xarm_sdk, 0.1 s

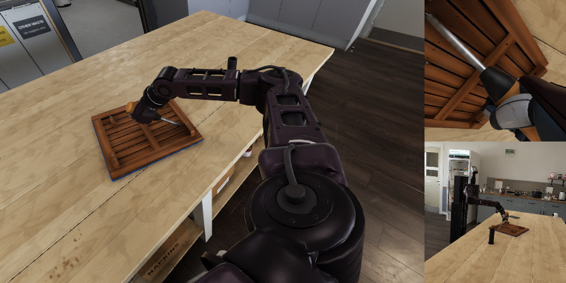R 600 -298 863, 93 -9 -35, -22 63 -74, 0, tips 30 51 88, 16 29 67, 5 25 65, -7 22 62, -18 23 63. Base. Head -51 50. Camera 100 -60 1302, 41 -50 -77, -77 -63 0
arm.set_servo_cartesian([600.5, -297.8, 862.7, -115.5, 34.6, -110.7])
arm.set_gripper_position(0)
arm.move_thumb(30.5, 50.5, 87.8)
arm.move_index(16.1, 28.9, 66.6)
arm.move_middle(4.6, 25.0, 64.7)
arm.move_ring(-7.1, 21.5, 62.2)
arm.move_little(-17.8, 22.6, 63.2)
base.move(0.0, 0.0, 0.0)
head.move(-50.7, 50.0)

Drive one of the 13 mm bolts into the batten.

arm.set_servo_cartesian([598.8, -300.6, 859.8, -115.6, 34.8, -110.6])
arm.move_thumb(28.3, 60.3, 81.7)
arm.move_index(17.0, 35.9, 42.6)
arm.move_middle(4.3, 39.0, 46.7)
arm.move_ring(-8.1, 35.4, 44.0)
arm.move_little(-19.5, 34.6, 36.2)
base.move(0.0, -0.1, 0.0)
